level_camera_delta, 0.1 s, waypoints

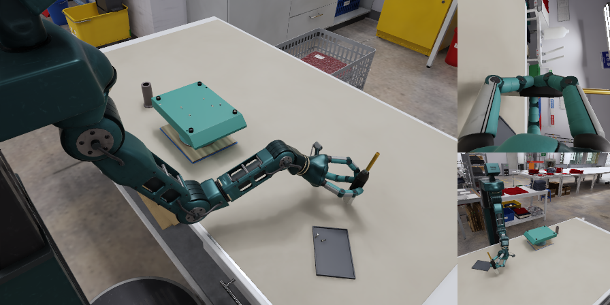R 364 709 677, 97 13 -22, -3 -79 -61, 16, tips 0 -8 143, 6 4 144, -29 17 153. Base. Camera 813, 0 67 74, 100 -1 0

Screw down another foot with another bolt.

R497500499523512502485t500504498i488493491m539478476 B500500500
